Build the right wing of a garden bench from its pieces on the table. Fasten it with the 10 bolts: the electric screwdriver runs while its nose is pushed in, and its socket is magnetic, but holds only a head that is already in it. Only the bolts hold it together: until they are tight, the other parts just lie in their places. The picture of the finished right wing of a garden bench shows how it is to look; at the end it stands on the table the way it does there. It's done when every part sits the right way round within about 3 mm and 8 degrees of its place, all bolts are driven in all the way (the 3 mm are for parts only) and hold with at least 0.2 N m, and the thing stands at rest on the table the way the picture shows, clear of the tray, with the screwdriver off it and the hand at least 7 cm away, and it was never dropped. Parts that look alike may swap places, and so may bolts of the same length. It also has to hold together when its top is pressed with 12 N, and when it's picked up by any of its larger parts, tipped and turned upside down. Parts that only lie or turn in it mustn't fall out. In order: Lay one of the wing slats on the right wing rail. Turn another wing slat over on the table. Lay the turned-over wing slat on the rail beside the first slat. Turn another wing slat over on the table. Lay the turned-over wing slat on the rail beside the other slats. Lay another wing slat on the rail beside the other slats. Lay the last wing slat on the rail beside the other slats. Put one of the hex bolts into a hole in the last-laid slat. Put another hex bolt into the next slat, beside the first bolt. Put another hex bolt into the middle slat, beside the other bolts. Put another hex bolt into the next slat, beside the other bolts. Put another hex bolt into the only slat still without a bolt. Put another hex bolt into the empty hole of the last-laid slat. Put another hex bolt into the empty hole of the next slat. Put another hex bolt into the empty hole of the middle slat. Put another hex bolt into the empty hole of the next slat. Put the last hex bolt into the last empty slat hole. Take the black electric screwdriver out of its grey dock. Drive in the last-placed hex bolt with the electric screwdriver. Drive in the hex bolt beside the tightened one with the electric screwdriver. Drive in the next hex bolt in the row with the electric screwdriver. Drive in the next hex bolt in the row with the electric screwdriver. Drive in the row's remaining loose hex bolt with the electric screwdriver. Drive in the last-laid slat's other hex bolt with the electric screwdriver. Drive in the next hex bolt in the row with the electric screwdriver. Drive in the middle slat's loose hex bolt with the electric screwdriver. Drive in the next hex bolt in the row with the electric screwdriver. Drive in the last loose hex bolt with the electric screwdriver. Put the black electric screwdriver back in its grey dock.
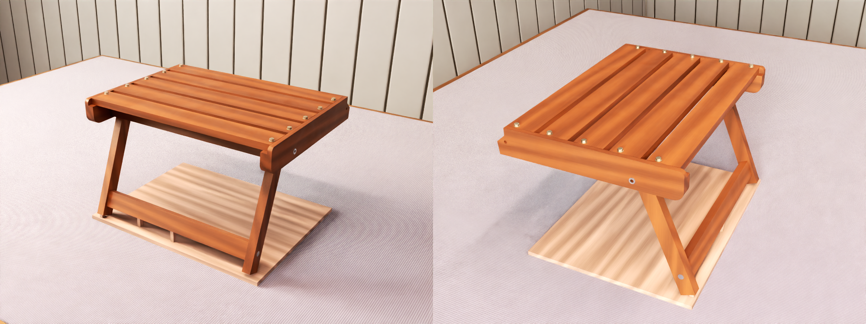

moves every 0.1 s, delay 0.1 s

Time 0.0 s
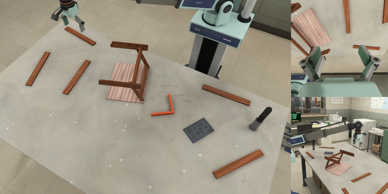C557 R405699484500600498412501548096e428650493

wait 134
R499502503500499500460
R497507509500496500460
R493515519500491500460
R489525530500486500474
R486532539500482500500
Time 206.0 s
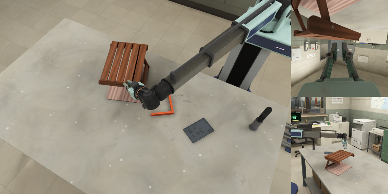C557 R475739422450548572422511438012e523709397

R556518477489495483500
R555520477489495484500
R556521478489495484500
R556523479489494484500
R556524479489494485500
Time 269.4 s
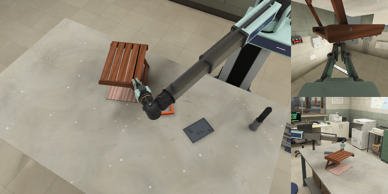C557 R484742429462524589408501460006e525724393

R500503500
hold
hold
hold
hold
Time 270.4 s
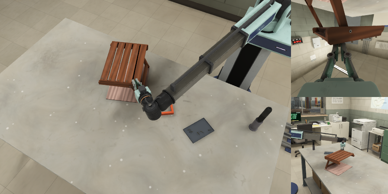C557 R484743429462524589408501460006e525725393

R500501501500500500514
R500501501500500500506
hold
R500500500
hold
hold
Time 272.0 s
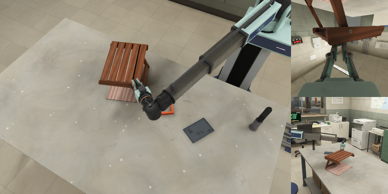C557 R484743429462524589408501460012e525725393

hold
hold
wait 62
R500498500
R500491500
R503485498498501501500
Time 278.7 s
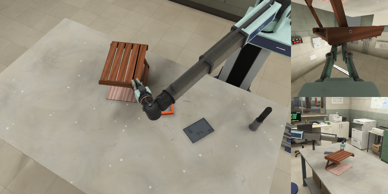C557 R484743429462524589408501460012e525725393

R512484493492502505500
R522488486485504510500
R532497480478507514500
R538506477474509516500
R541512476472511516500
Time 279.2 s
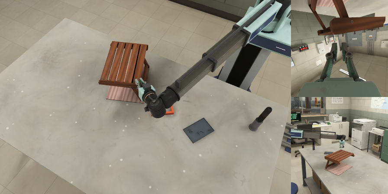C557 R491738424463534587407486466012e531716391

R542516476472513515500
R541519476472514514500
R540522477473515514500
R539523477473517513500
R539524477474518512500
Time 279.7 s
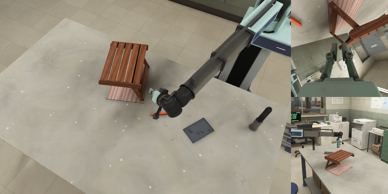C557 R510745413468560573410456497012e545709389

R539525477474519511500
R540526477474520510500
R540527478475521509500
R540527478475523507500
R540527477476523506500
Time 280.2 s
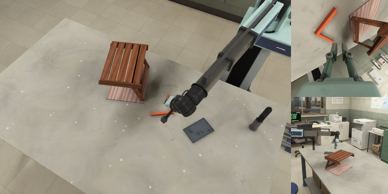C557 R528756403475581554425449543012e559708391

R540526476476524505500
R540527476477525503500
R540528476477525502500
R540528476478526500500
R539527477479526499500
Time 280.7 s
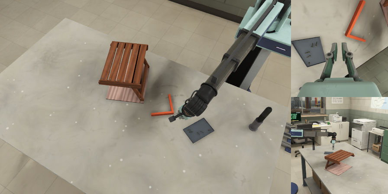C557 R546768392485594529453467582012e570712394

R537527479480525498500
R534528481482523497500
R528528484485519497500
R520526488489514497500
R511523494493508498500
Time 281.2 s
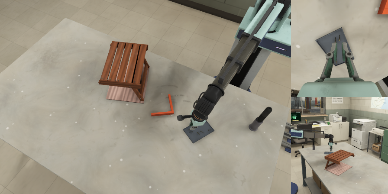C557 R562780383494600505487494599012e581720399

R504517498
R501510500
hold
hold
hold
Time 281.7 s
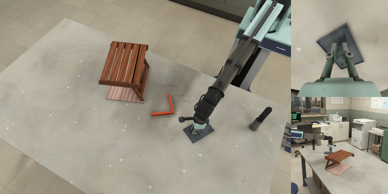C557 R565787381496600500495500600012e582726400

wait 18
R500502500
R500504500500499500500
R500506500
R500507501500498500500
R500506501
hold
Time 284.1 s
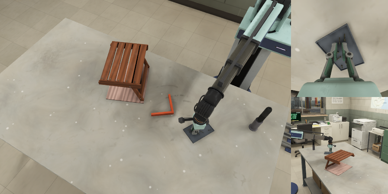C557 R565789381496600500493500600012e582727400

hold
R500500500500500500497
hold
R500500500500500500489
hold
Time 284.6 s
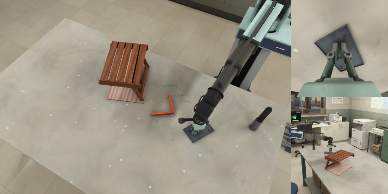C557 R565790382496600499492500600009e582728401

hold
hold
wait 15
R500497500
R499490501
R496480505499502500500
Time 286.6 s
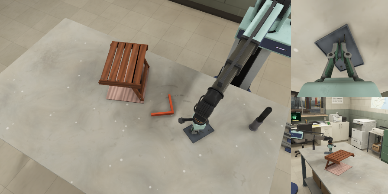C557 R565789382496600499492500600006e582728401

R488470514496505499500
R480464524492509498500
R473462533489511497500
R470462539488513497500
R468465542487514496500
